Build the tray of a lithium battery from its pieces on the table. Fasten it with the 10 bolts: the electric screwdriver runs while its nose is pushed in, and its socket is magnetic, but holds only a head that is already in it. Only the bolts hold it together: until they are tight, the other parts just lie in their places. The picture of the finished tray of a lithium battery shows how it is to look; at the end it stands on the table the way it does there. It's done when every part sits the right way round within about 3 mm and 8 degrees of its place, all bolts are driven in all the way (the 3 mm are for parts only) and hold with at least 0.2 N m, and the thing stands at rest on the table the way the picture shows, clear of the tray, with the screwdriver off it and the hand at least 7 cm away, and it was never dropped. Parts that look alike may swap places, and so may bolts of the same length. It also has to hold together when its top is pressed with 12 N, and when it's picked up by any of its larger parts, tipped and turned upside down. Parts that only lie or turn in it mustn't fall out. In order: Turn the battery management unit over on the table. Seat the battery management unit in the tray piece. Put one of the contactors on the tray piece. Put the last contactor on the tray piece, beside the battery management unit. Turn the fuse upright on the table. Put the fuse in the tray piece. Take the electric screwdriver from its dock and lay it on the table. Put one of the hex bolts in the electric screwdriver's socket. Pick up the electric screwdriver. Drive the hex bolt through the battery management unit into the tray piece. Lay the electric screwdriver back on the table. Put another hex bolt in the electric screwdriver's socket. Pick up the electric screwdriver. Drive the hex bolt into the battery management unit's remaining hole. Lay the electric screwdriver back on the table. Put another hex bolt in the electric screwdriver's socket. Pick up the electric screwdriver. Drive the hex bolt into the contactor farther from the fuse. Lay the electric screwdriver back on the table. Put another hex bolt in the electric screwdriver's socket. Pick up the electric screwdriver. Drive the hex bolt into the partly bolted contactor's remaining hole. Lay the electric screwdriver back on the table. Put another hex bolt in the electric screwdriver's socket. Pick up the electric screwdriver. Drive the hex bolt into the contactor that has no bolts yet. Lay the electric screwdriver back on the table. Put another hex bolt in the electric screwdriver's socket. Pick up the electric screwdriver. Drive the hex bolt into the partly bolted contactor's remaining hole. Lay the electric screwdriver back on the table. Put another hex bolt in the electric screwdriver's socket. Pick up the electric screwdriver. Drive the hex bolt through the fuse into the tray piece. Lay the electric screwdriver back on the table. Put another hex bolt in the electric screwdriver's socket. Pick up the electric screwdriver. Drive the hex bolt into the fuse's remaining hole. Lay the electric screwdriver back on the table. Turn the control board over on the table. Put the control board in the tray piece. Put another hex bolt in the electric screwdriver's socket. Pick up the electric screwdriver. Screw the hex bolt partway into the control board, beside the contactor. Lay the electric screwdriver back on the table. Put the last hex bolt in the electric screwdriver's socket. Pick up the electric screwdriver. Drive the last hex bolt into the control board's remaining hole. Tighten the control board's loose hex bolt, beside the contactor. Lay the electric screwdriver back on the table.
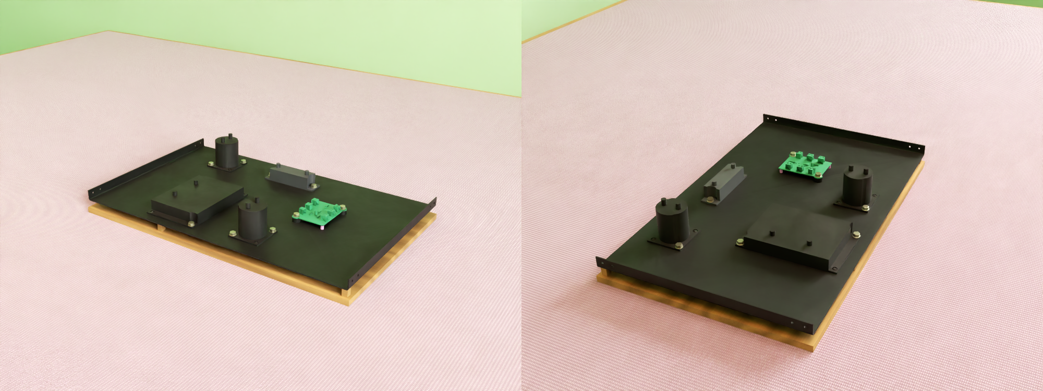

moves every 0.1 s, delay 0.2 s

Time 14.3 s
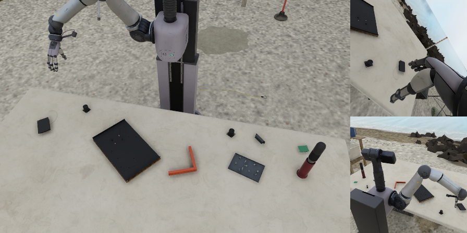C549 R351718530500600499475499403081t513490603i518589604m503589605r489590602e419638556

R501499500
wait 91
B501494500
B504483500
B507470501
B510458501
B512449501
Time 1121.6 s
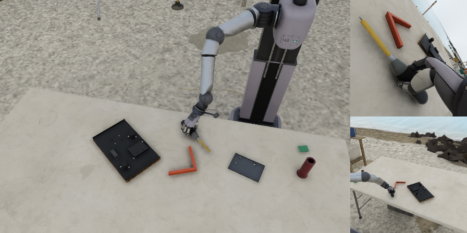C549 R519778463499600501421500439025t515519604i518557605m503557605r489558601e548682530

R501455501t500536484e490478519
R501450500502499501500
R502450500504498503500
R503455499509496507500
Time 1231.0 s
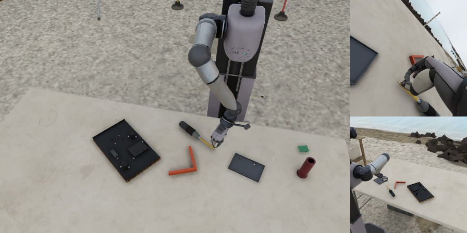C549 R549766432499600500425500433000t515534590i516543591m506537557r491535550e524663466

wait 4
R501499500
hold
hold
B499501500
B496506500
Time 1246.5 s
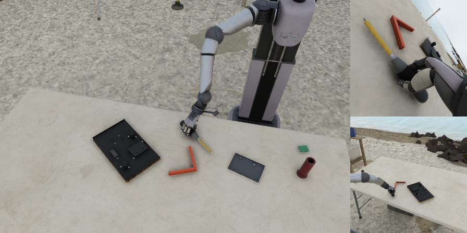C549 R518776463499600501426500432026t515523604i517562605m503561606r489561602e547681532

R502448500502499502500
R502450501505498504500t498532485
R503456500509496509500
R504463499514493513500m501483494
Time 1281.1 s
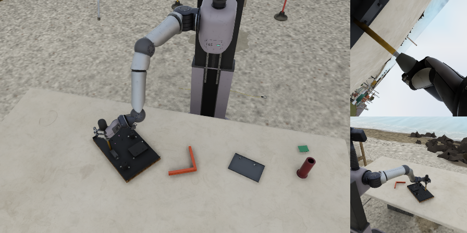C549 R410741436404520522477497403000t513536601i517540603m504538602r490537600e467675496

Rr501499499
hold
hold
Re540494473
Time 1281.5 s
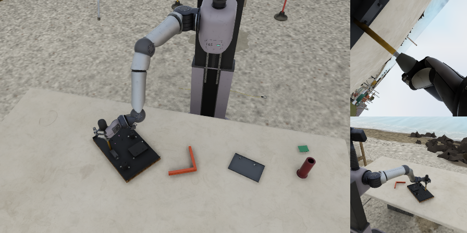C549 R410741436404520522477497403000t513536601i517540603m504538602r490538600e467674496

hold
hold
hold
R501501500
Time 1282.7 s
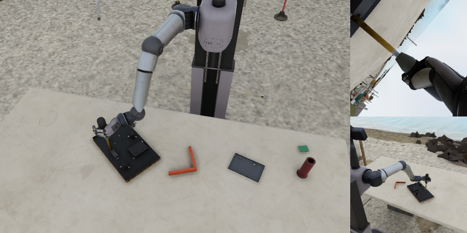C549 R410735436404519522478497403000t513536601i518541603m504538602r491538600e477666489

R500465501
R501471501
R502482501
hold
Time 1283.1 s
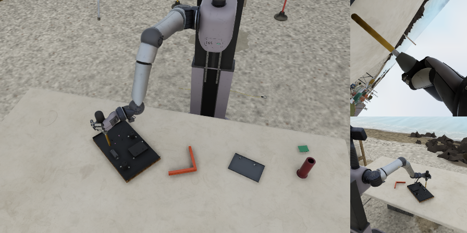C549 R410725436404519521478497403000t513536601i518541603m504538602r491538600e476656490

Rr499500500
R501498500
hold
Rr500501501
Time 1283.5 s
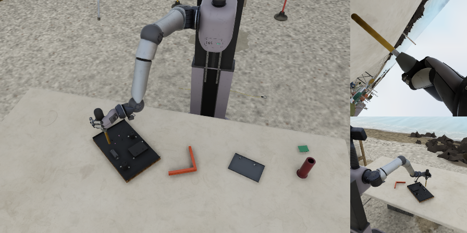C549 R410723436404519522477497403000t513536601i518541603m504538602r490538600e477655491

hold
hold
Rr500499500
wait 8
R514498504499501496500
R534498507498503491500
R550497511497505487500
R556495515496506485500
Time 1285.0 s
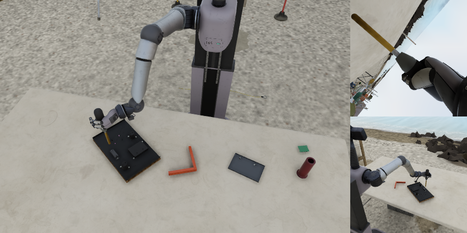C549 R412724436405521522477497403000t513536601i518541603m504538602r490539601e477652491

R558496516496506484500e506471508
R559498517495506483500t507523489
R560500516495506483500
R561499516495506484500
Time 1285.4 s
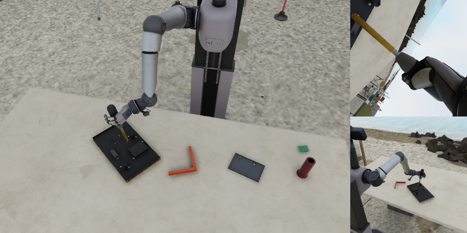C549 R429723440410536526471498404000t513536601i518541603m504538602r490539601e480645492

R561497515495506484500
R561497515494506484500t507523488
R561497515494506484500
R561498515494506484500e504490503
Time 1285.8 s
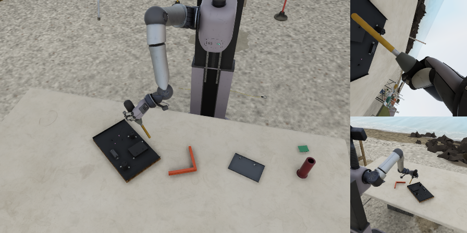C549 R452724446422556529464498407000t513536602i518541603m504538602r490539601e483636495

R560500514493507484500
R559502514493507483500
R556507515492507482500
R554513516491507481500
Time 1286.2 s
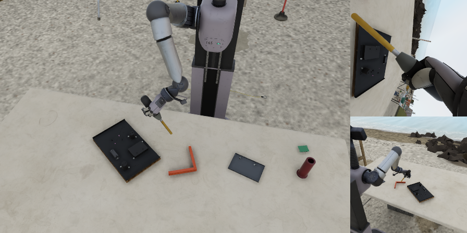C549 R472725451436571529457498410000t513537602i518541603m504538602r490539601e485633496

R550521516489508479500
R548527515487509477500
R545532514485510475500
R543535514484511475500
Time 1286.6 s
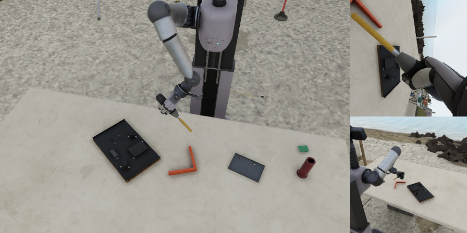C549 R488730455453585525450498413000t513537601i518541603m504538602r490539601e485634495

R542538515484510475500e492534489
R542539515483510476500
R539539513484509479500
R534539511486508482500
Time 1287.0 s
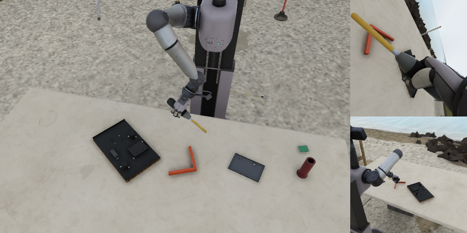C549 R506745460485598510439499421000t513537601i518541603m504538602r490539601e482645490

R525538507489506487500
R516538505493504492500
R509539503
R505539502498500498500
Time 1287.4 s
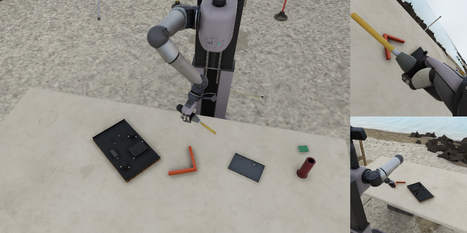C549 R517759463505600495431500427000t513537601i518541603m504538602r490539601e484660486

R503531501
R502518502
hold
R501500501
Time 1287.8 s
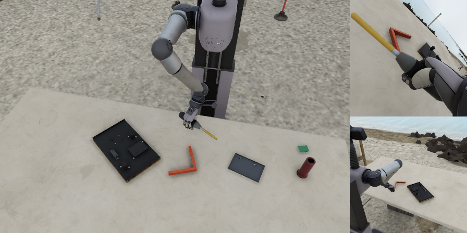C549 R519772463507599493431500428000t513537601i518541603m504538602r490539601e487670484

hold
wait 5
R500500500
R500502500r500499500
R501504500
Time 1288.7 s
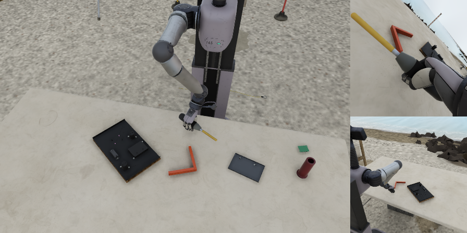C549 R519773463507599492431500427000t513537601i518541603m504538602r490539601e487670484

R501504500e500507500
R501504501
R500504501
R500504501
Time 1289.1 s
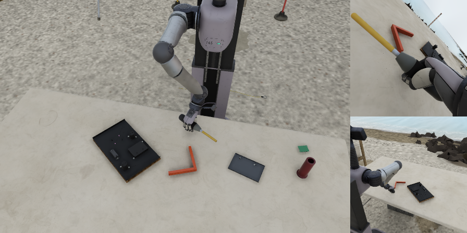C549 R519775463507599492431500427000t513537601i518541603m504538602r489539601e488672484

R501505501500500501500
R501505501r500498499
R501505500
R500504500
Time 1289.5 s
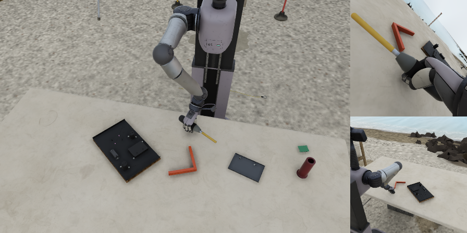C549 R519777463507599492431499427000t513537601i518541603m504538602r489538601e488674484

R501504500r500501501
R501504500
R501504500
R501498501
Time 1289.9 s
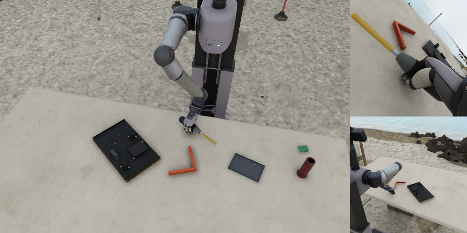C549 R519779463507599492431499428000t513537601i518541603m504538602r489538601e489676484

Rr500500501
hold
hold
Rr500501500
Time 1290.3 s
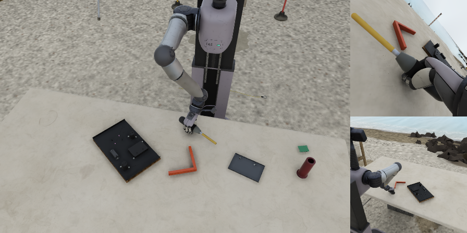C549 R519779463506600493431499427000t513537601i518541603m504538602r489538601e489676484

Rr500502500
Rr500501500
R500500500t504514494i498485492m500498499r500499500
Rt501502499i500497499m500499500r500499500
Rt500499500i500501500m500501500r500501500
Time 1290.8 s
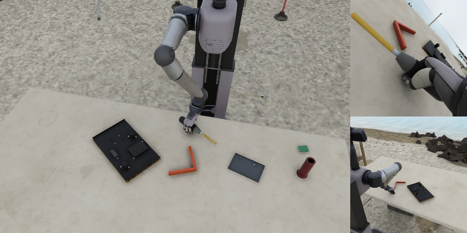C549 R519779463507599492431499428000t513536602i518541603m505538602r490538601e489676484

Rt500498500i500503500m500503500r500503500
Rt500498500i500504500m500504500r499504500
Ri500503500r500504501
hold
R501499500r500503501
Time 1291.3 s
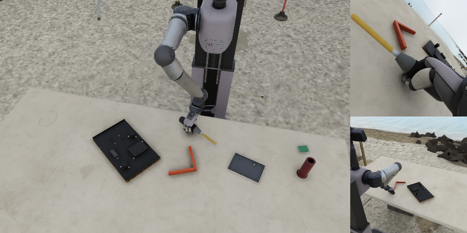C549 R519779463507599492431499427000t513533602i518544603m505541602r489540600e489676484

Rt499495501i500506501m500507501r499509501
Rt499492502i499509502m500509503r499516502
Rt499491503i499511502m499509503r499516501
Rt500491503i499509502m499507503r500513501
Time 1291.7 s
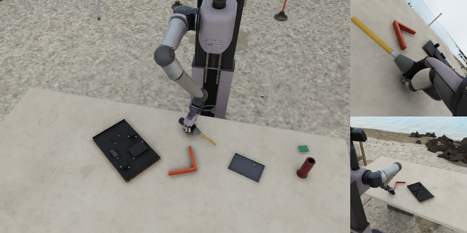C549 R519779463507599492431499428004t513530602i518548604m505545602r489545601e489676484

Rt500491502i499508501m499508502r501510500
Rt500491501m499508502r501503500
Rt500489501i500503500m499510502r501498500
Ri501498500r500496500
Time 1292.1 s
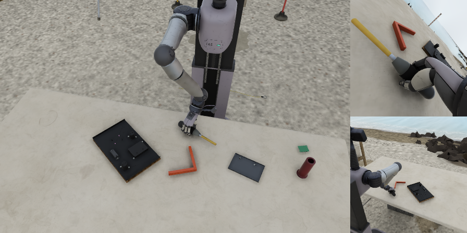C549 R519779463507599492431499428019t512524605i517559606m504552604r489561602e489675484

Rt501490500i501499500m500510501r500499500
Rm500509501
Rt501492499i500502500m500511501r500503500
Rm500510501
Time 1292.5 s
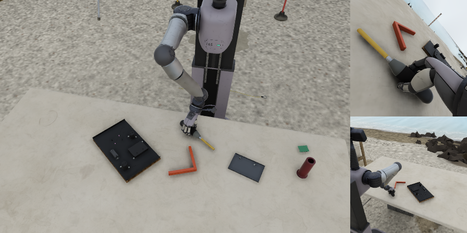C549 R519779463507599492431499428031t512515605i517559606m503558605r490559602e489675484

Rt500493499i500504499m500512501r500504500
Rt499500500i500504499
Rt500502500i500506499m500512501r500506500
Rt500504500i500504500m500510501r500504500
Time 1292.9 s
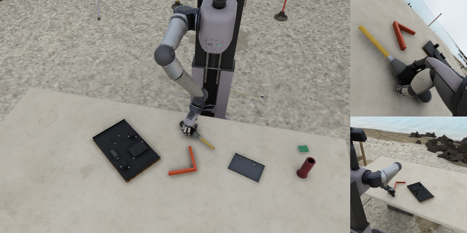C549 R519779463506599492431499428044t513508604i517562605m503565604r490562602e489675484

Rt500503500
Rm500506502
Rm500504502
Rm500503502
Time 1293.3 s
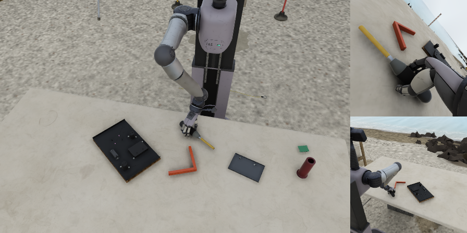C549 R519779463506599492431498428045t513511604i517567605m503571605r490567602e489675484

Rm500502501
Rm500501501
Rm500500501
Rt500495500i500504500m500505501r500505500
R501498501
R501494501502500500500i500504500
R501486500503500501500t500494500i500506500m500510501r500506500
R501479499504500503500m500503499
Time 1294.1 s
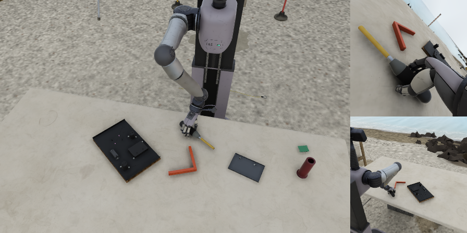C549 R519778463506599492431498427050t513509604i517570605m503572605r490570602e489675484

R502471500505501505500m500500499
R501466501506501507500m500497499
R501473501
R501485501503500503500
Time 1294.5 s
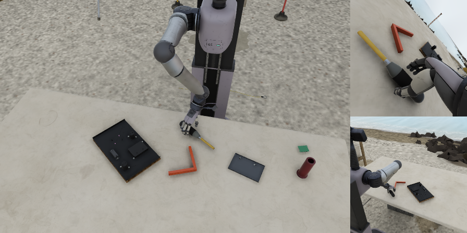C549 R519771463502600497431499428061t513503604i517575605m503577605r490576602e489667484

hold
hold
hold
hold
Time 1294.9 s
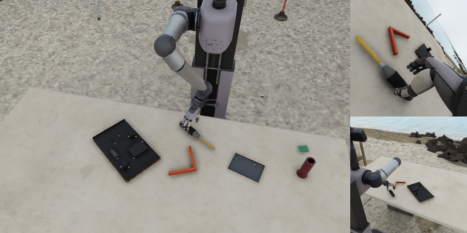C549 R519765463499600501431500428061t513503604i517576605m503576605r490576602e490663484

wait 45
B500502500
B500508500
B500515500
R503499500 B500522500
B500529500
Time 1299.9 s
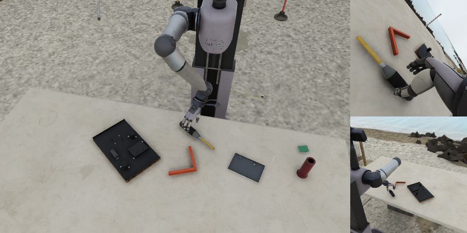C549 R521766463499600501430500428061t513503604i517576605m503576605r490576602e493663483

B500536500
B500542499
B499548499
B499553500
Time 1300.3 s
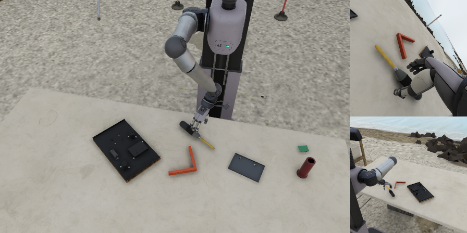C549 R532765461499600501431500428061t513503604i517576605m503576605r490576602e503663481

B500557500
B500561499
B500564499
B500567500
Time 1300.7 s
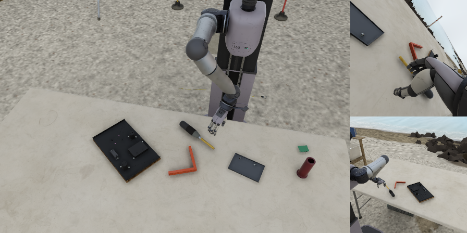C549 R558765455499600501430500428061t513503604i517576605m503576605r490576602e532663475

B499569500
B499571499
B500572499
B500571499
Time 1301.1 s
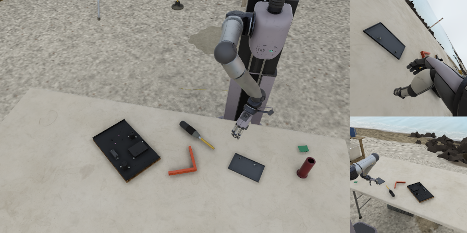C549 R587766449499600501430500428061t513503604i517576605m503576605r490576602e561663469

B499570499
B499569500
B500567500
B500563499
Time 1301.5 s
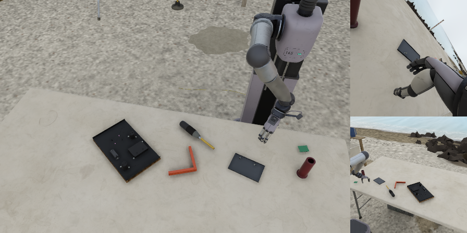C549 R617765442499600501430500429061t513503604i517576605m503576605r490576602e592663462

B500560499
B500556500
B500551500
B499545500
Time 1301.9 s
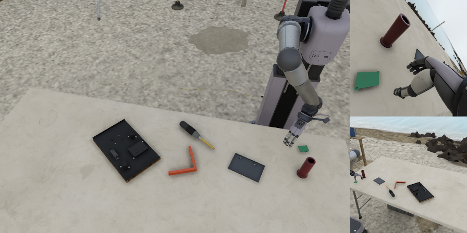C549 R644765436499600501430500429061t513503604i517576605m503576605r490576602e618663456

B499539499
B500533499
B500527500
B500520500
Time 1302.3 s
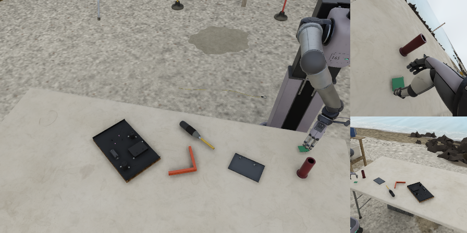C549 R663765432498600501430499429061t513503604i517576605m503576605r490576602e635663453

B500513500
hold
hold
hold
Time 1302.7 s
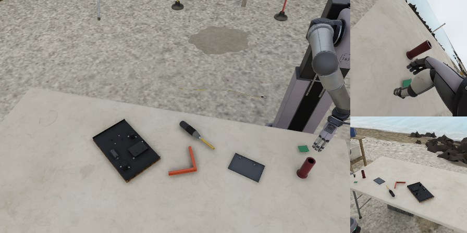C549 R671765431498600501430499429061t513503604i517576605m503576605r490576602e641663451

hold
hold
hold
hold
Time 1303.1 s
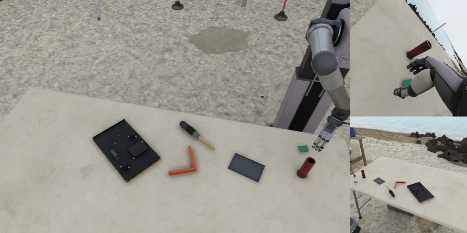C549 R670765431499600501430500429061t513503604i517576605m503576605r490576602e641663451

hold
hold
hold
hold
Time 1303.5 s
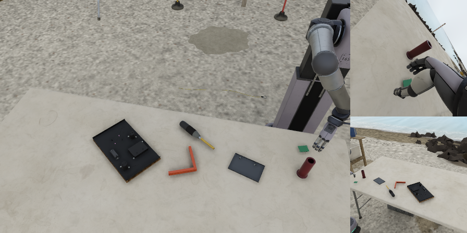C549 R670765431499600501430500429061t513503604i517576605m503576605r490576602e641663451

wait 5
Rt500499500i500502500m500496499
Rt500495501i498506501m500482494r500487498
Rt500491500i496510500m501468479r501467485
Rt500489499i496510498m501468466r502460464
Rt500492498i497507498m501479466r502472459
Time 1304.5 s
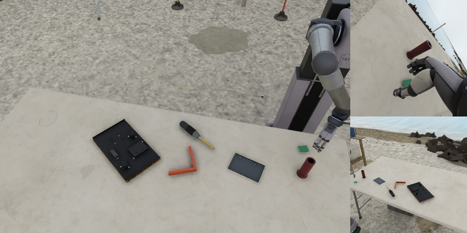C549 R670765431499600501430500429060t513498605i516582606m504558598r490561599e641663451

Rt500495499
Rr501498488
Rm501499496r500500495
hold
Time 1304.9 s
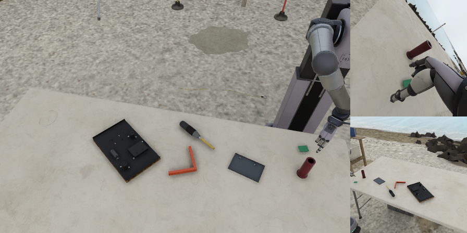C549 R670765431499600501430500429061t512489603i513589604m505537565r492533559e641663451

R500499501500501500500t500502501i500498501
R492495504500511500500t500511501i500489501r500500499
R482489508500525500500t500511501i500489501
R473484512500535500500t500512501i500488501
R470482515500540500500i500488500
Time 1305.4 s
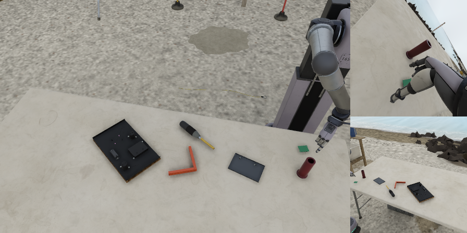C549 R669765431499600501425500434053t512494604i513582605m506537562r492534556e639663452

R469481517500542500500t500506499i500494500
R470481517500541501500t500508499i500496500
R478486513500530501500t500502500i500497500
R488492507500517501500t501512499i501484498m500500498r500501498
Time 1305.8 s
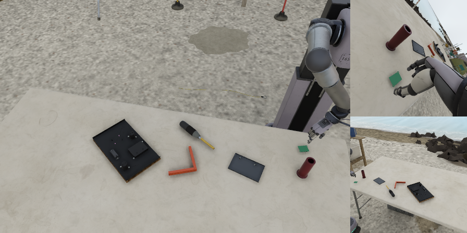C549 R659759436500600501403500475036t512505605i513570605m506537562r492533556e632660456

Rt502526496i503470493m500500497r500500497
Rt503536490i504467489
Rt500493501i499513502m500500502r500500501
Rt499481503m500500502r500500502
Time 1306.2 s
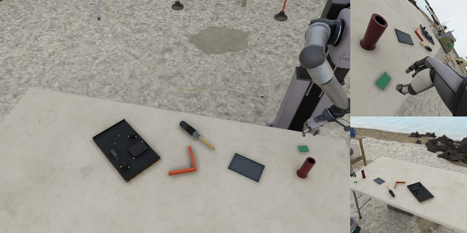C549 R655756439499600501400499496007t514523603i515549602m506537560r492534554e629660457

hold
Rr500500501
hold
hold
